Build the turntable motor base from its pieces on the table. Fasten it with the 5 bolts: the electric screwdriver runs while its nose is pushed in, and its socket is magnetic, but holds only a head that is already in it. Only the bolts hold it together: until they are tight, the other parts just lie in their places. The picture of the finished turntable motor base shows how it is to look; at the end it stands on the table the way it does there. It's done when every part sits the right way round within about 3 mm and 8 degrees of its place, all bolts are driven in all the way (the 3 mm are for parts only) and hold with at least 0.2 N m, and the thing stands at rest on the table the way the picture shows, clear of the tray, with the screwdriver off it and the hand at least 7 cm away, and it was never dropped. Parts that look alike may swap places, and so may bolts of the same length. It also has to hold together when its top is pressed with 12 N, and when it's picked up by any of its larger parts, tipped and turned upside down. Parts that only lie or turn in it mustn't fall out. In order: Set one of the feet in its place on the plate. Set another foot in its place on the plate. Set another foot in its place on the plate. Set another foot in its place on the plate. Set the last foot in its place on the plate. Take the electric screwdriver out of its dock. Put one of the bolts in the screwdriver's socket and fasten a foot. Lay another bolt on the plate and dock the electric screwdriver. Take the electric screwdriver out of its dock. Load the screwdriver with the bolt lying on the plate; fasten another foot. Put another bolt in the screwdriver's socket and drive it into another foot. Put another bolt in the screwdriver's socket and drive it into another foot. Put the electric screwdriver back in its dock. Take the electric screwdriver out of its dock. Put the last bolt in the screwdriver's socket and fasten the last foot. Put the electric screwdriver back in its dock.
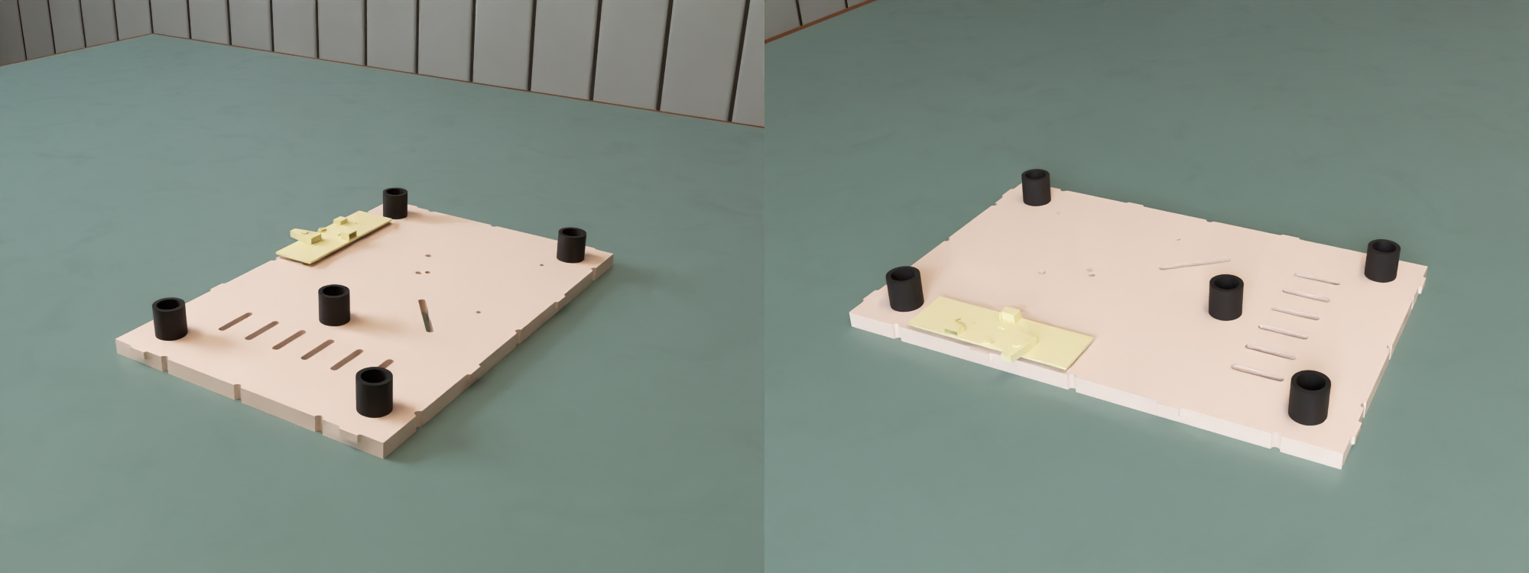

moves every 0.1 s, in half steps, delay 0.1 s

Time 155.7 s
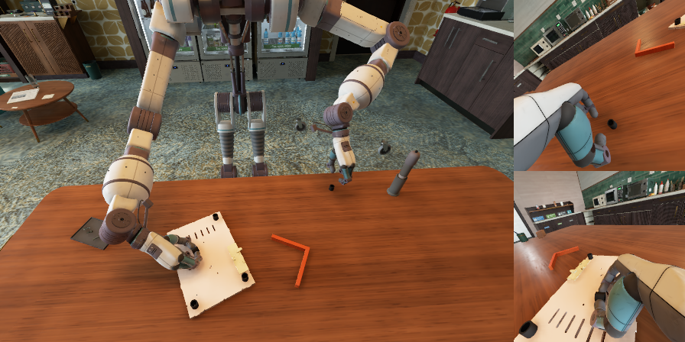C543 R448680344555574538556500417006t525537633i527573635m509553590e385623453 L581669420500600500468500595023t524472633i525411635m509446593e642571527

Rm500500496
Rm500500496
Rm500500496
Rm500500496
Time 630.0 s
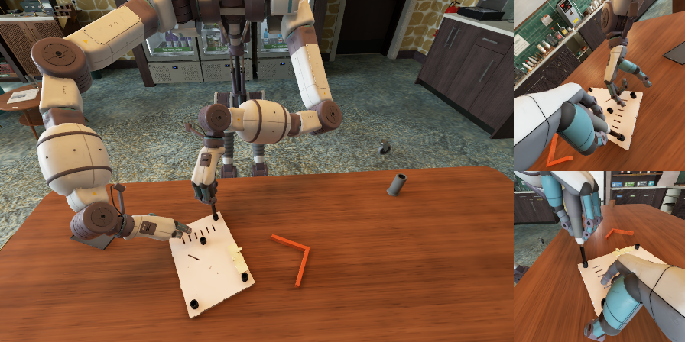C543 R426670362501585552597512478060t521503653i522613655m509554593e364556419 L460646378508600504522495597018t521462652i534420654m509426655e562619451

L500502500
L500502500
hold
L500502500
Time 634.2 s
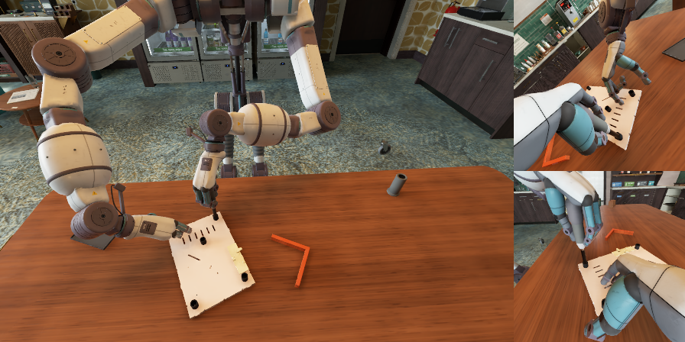C543 R426670363501585552597512478060t521503653i522613655m509554593e364556419 L460650378508600503522495597018t522462652i534420654m508427655e562620453

L500508500
hold
hold
hold
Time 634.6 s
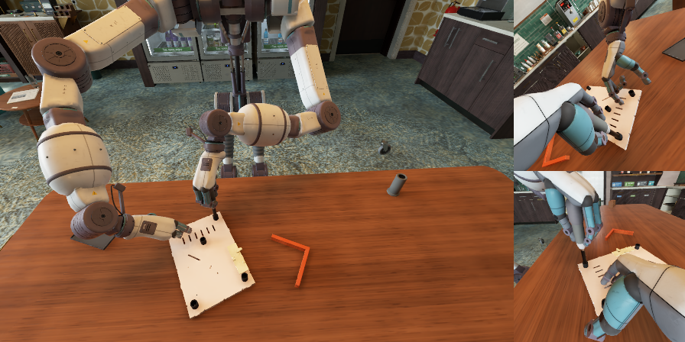C543 R426670363501585552597512478060t521503653i522613655m509554593e364556419 L460650378508600504522495597018t522462652i534420654m508427655e562620453

hold
hold
hold
L500508500e447564564
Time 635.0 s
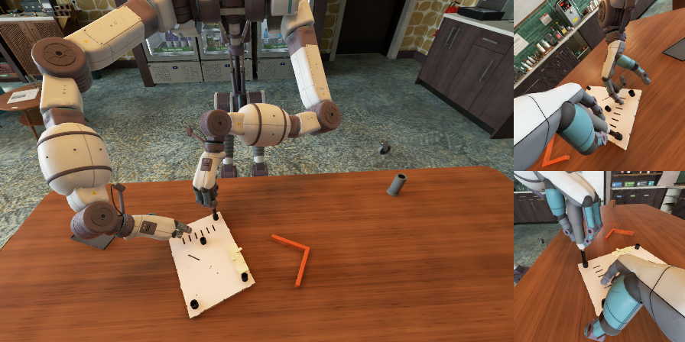C543 R426670363501585552597512478060t521503653i522613655m509554593e364556419 L460650378508600504522495597018t522462652i534420654m508427655e562620453

hold
L501516504t506467487
L502510500
L502516500
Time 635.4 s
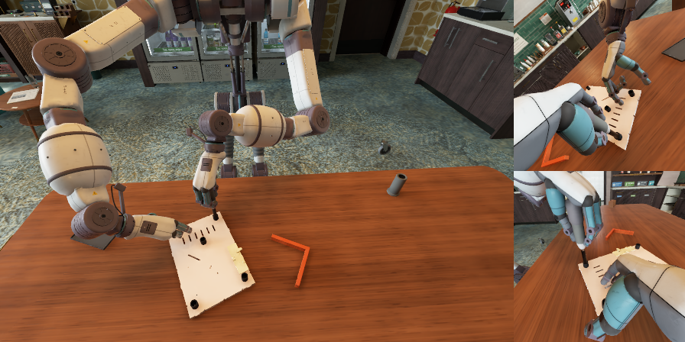C543 R425670363501586552597512478060t521503653i522613655m509554593e364556419 L460650378507600504522495597018t522462652i534420654m508427654e555628460

L502514500
L502516500
hold
hold
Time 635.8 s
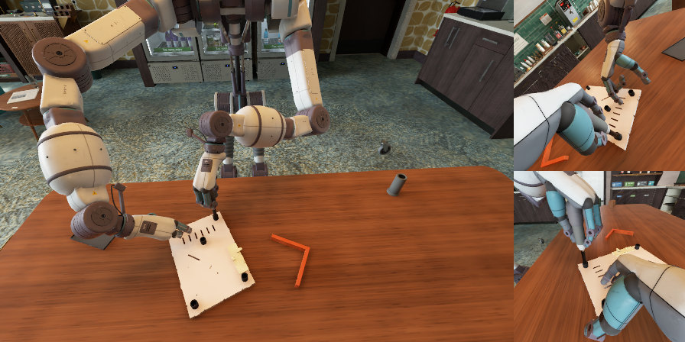C543 R426670363501586552597512478060t521503653i522613655m509554593e364556419 L460651378507600504522495597018t521462652i534420654m508427654e555628461

L502516500
L502518500
hold
hold
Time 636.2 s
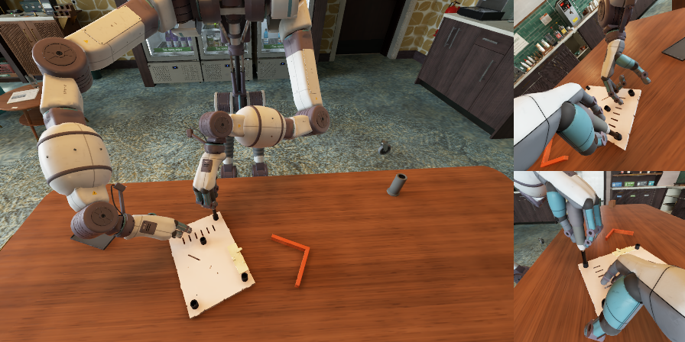C543 R426670363501585552597512478060t521503653i522613655m509554593e364556419 L460651378507600504522495597018t521462652i534420654m508427654e555628461

hold
hold
hold
L502518502
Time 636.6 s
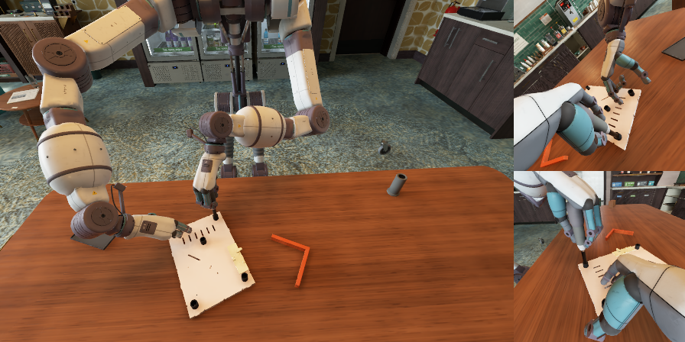C543 R426670363501585552597512478060t521503653i522613655m509554593e364556419 L460651378507600504522495597018t521462652i534420654m508427654e555628461

hold
hold
hold
hold
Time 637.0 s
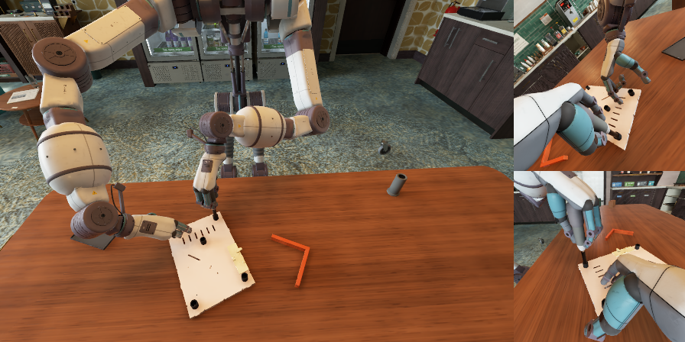C543 R426670363501586552597512478060t521503653i522613655m509554593e364556419 L460651378507600503522495597018t521462652i534420654m508427654e555628461

L498518500t498467487i498519494m500509493
Lt495467487m500508494
hold
Lt502468488i498518495m499511494
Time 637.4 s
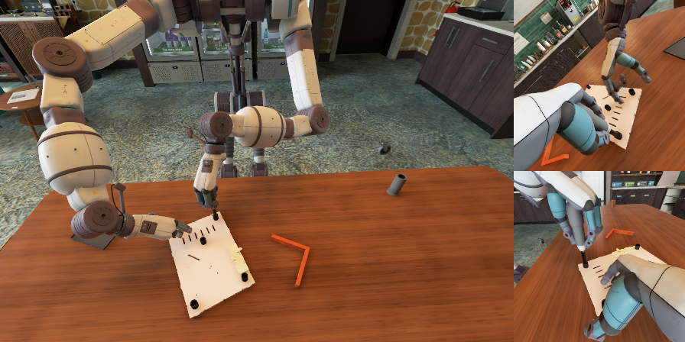C543 R426670363501586552597512478060t521503653i522613655m509554593e364556419 L461652378508600504521495598018t525462652i533420654m509429652e555628461

hold
Lt505467488
hold
Lt506467487e415568583
